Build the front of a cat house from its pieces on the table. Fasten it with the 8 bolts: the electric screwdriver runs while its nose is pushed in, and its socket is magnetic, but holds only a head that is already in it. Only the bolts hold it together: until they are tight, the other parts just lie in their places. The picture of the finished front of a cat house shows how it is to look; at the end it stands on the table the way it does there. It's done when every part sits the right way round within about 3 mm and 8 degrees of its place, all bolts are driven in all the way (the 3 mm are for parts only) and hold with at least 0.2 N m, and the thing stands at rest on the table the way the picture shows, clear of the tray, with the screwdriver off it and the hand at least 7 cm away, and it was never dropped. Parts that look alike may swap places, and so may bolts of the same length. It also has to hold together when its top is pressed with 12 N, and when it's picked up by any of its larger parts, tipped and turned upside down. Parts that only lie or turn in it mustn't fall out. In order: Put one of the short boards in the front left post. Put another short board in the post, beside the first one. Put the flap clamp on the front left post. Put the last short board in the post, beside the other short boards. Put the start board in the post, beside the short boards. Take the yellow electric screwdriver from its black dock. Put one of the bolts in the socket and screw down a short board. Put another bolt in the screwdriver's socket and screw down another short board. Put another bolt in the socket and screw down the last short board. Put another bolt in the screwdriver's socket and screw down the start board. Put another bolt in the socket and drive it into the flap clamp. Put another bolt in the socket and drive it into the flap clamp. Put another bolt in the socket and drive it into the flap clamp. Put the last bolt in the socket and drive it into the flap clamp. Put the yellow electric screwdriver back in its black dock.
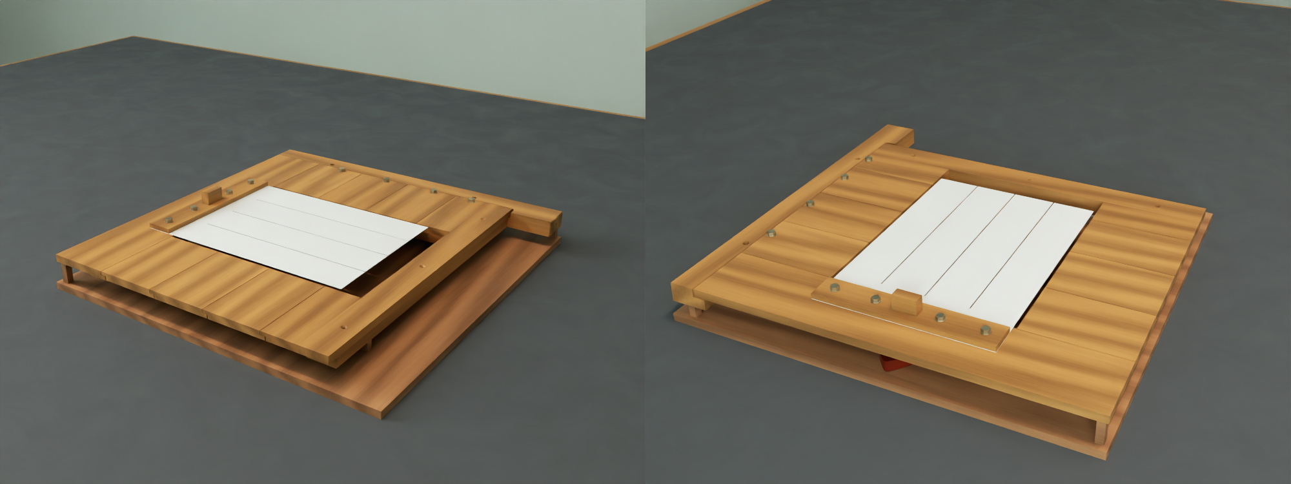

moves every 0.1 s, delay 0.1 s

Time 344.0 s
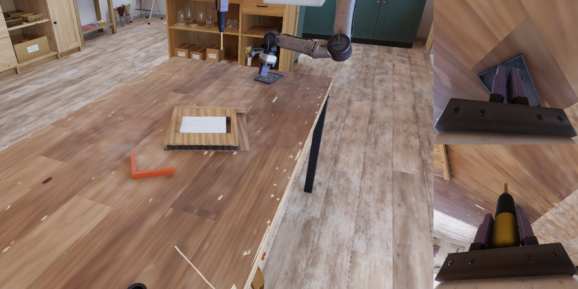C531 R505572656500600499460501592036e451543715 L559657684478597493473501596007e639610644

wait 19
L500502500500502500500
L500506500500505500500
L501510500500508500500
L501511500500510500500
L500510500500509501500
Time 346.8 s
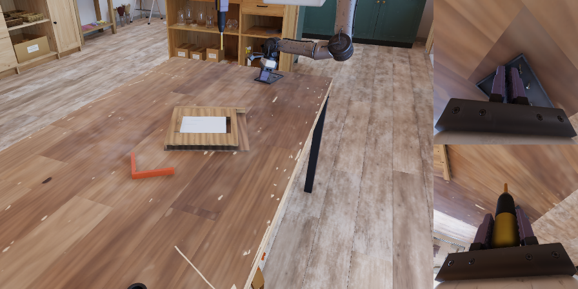C531 R505572656500600499460501592036e451543715 L559663684477597496487501599007e640610643

L499501500
L499501500500500500497
hold
hold
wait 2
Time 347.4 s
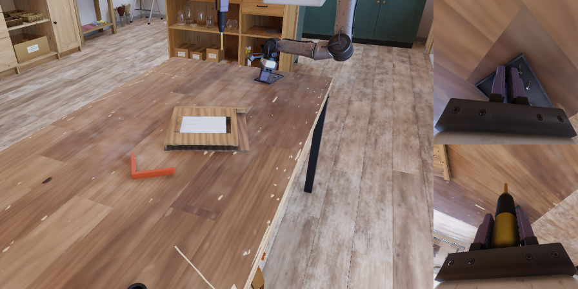C531 R505572656500600499460501592036e451543715 L559663684477597497488500599002e640610643

L500501499500500500500
hold
hold
L500501499500500500496
hold
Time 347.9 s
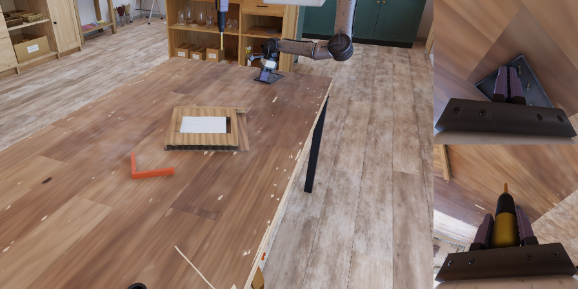C531 R505572656500600499460501592036e451543715 L559663684477597497488500599002e640610643

hold
L500501499500500500509
hold
hold
hold
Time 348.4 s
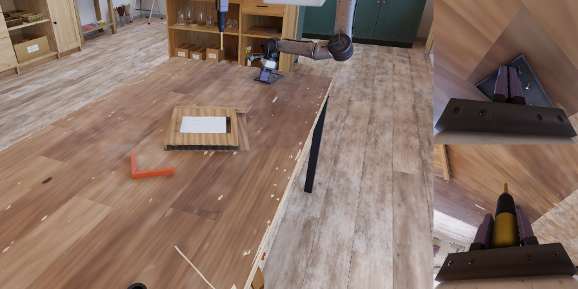C531 R505572656500600499460501592036e451543715 L559663684477597497488500599002e640610643

hold
L500501499499500500509
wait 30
L500499499
L500495499
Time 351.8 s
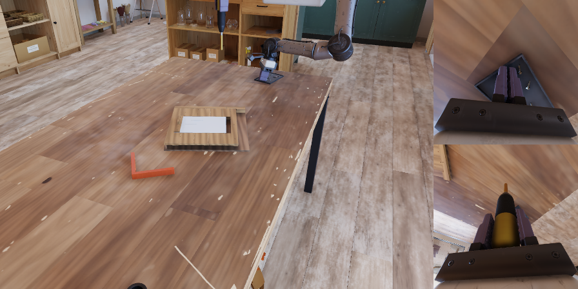C531 R505572656500600499460501592036e451543715 L559663684477597497488500599002e640610643

L499490500502498499500
L496483502507495497500
L492478505514490495500e492497498
L486478508521484492500
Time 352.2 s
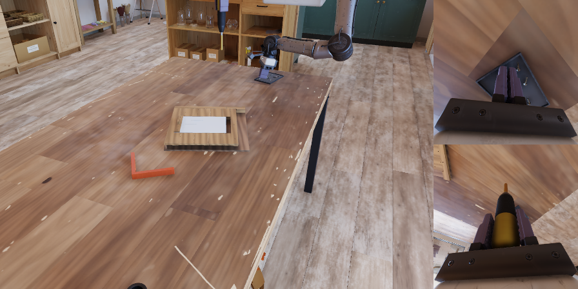C531 R505572656500600499460501592036e451543715 L558658685480598503482493598002e638609642

L482479509526479490500
L478478511529476489500
L475478508530475490500
L473479503529475491500
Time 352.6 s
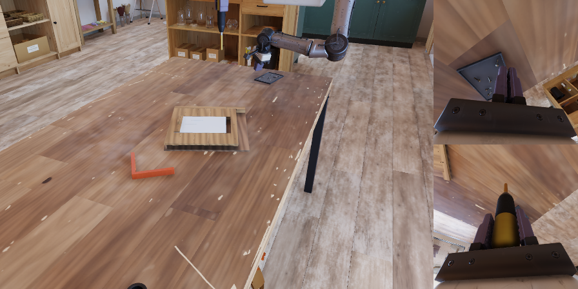C531 R505572656500600499460501592036e451543715 L549647689488592537449462577002e633612648

L472481498529474491500
L470482495528473491500
L468484493528473492500
L465486489528473493500
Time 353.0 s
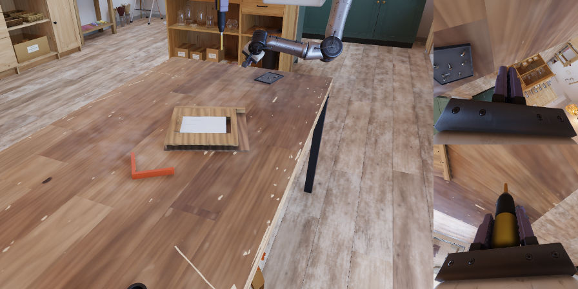C531 R505572656500600499460501592036e451543715 L536639687477570567421447529002e628616656

L463487483528472492500
L464490478527472492500
L465495473528472493500
R499500500 L466500468528472493500
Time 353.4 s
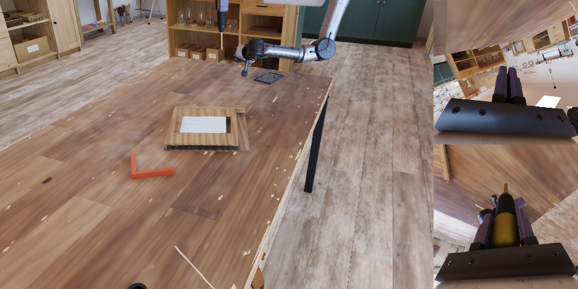C531 R505572656500600499460501592036e451543715 L521634678453542578415457471002e622618663

R499505500500500501500 L467505465527473493500
R500514499 L470508463526475493500
R501521499 L476510466524478494500e486495505
R501519500 L484510474517483496500
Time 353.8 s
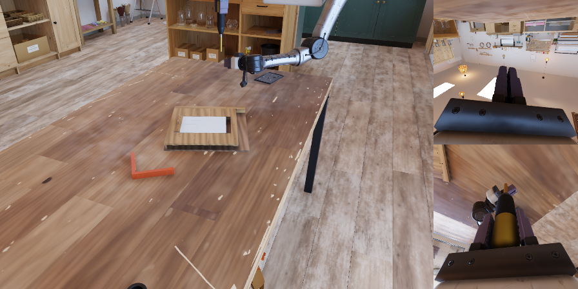C531 R505577655499600499460500592036e451546715 L507636662427516566432487428002e614616668

R501513501 L490508482510489497500e495496496
R500506501 L494505492
hold
hold
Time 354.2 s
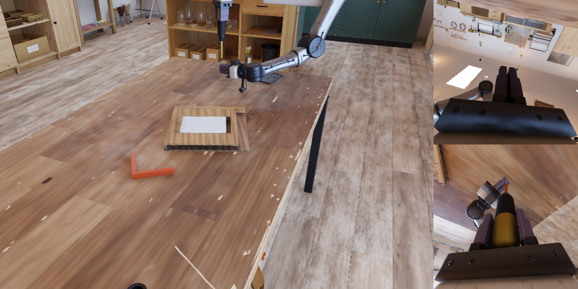C531 R505582656499600499460500592036e451548716 L504639656419510558442500419002e612615667

L500500500500499500500
hold
hold
hold
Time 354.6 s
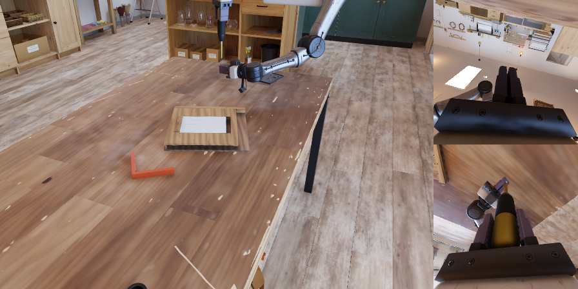C531 R505582656499600499460500592036e451548716 L504639656419510557443500418002e612615667

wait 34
R500500500
R500503501
R499507501
R499510501
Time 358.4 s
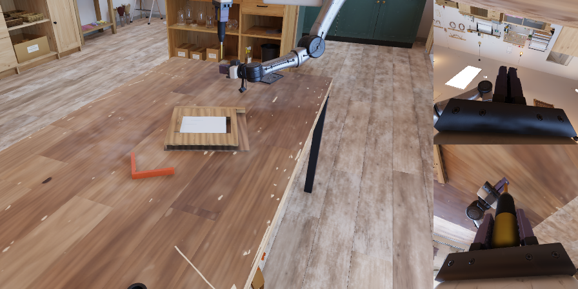C531 R505584656499600499460500592036e451548717 L504639656419510557443500418002e612615667

R500512501
R500510501
R499507501 L500499500
R499504500
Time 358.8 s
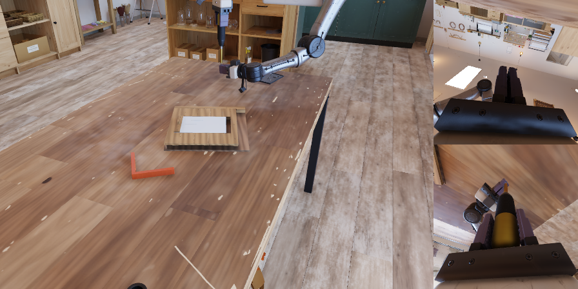C531 R505589656499600499460500592036e451551718 L504639656419510557443500418002e612615667

R499502500
R500502500
R500503500
R500503500
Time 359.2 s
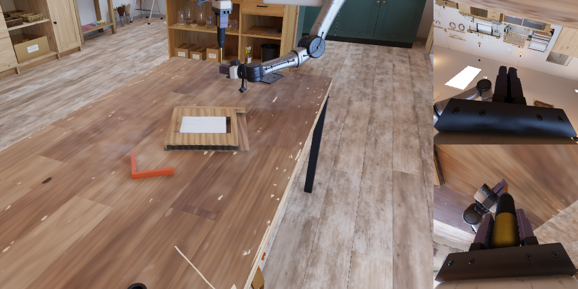C531 R505590657499600500460500592036e451551718 L504639656419511557443500418003e612615667

R499502500500506500500 L500498499500501501509
R499501500500525500500
R499501499500543500500
R500501499500550501500 L499498500
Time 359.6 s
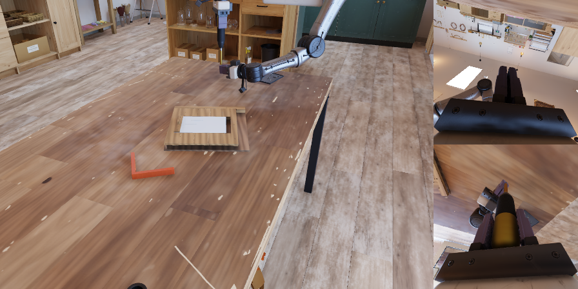C531 R505590656499600500494500600036e451552718 L504639656419510558442499419002e612615667

R501501499500549501500e500500499
R500500500500543500500
R500500500499529500500
R500501500500500500500
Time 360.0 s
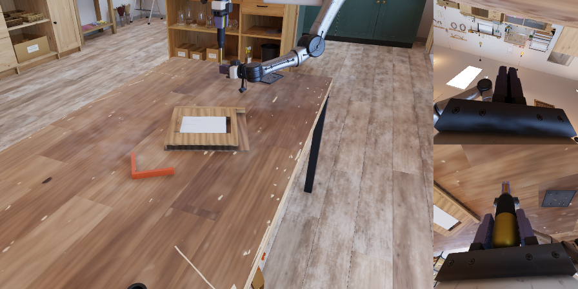C531 R505590656499600501553500585036e452552718 L504639656419510558442499419002e612614667

R500501500500473500500
R500501500500458499500
R500501500500451499500
R500501501500450500500
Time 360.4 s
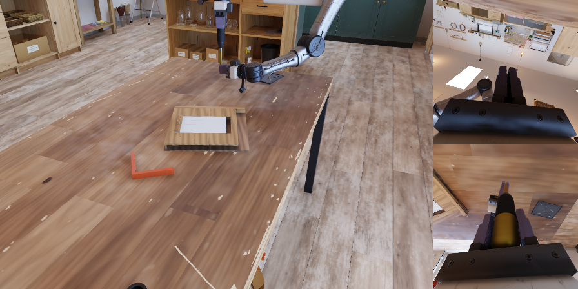C531 R505590656499600500500500600036e451552718 L504639656419511558442499419002e612614667

R501500501500450500500
R500500500500450499500e498495502
R500500500500451499500
R500499500500454499500
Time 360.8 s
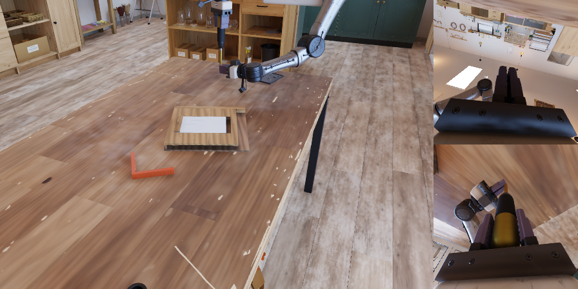C531 R505591657499600499431500573036e451550718 L504639656419510558442499419003e612615667

R500499500500462499500
R500500499500480499500
R500500500500494500500
hold
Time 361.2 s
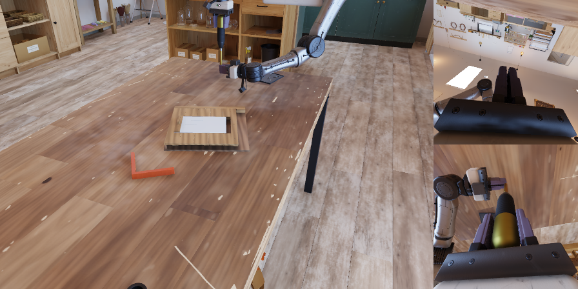C531 R505590657499600499410500544036e451550718 L504639656419510558442499419002e612615667

hold
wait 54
R500499499 L500500500500500500514
R500498499 L499500499500500500510
R500497500
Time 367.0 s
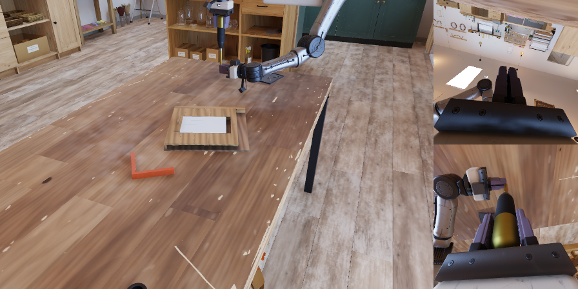C531 R505590657499600499410500545036e451550718 L504639656419510558442499419002e612615667

hold
R499498500
hold
R500497499
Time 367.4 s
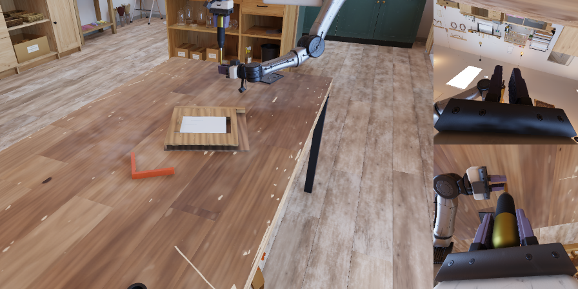C531 R505590657499600499410500545036e451550718 L503639656419510558442499419012e612615667

R500493500
R500487500500501500500 L501500499
R500480500500503500500 L503500497
R501475499499508500500 L508500496499500499497
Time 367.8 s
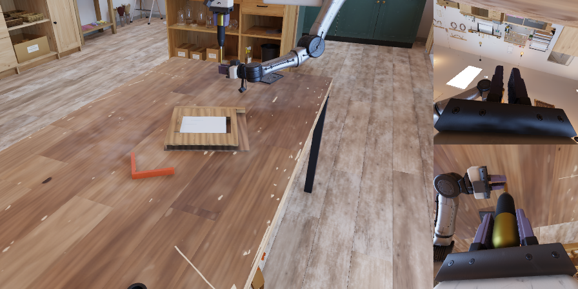C531 R505586657499600499411500546036e451548718 L504639656419510558442499419012e612615666

R501475498499518500500 L514501496498502497509
R501478498500526499500 L521503500495505493500
R500480499500530500500e500489496 L529505506489510487500
R500484499500529500500 L535507512483515483497e529497474
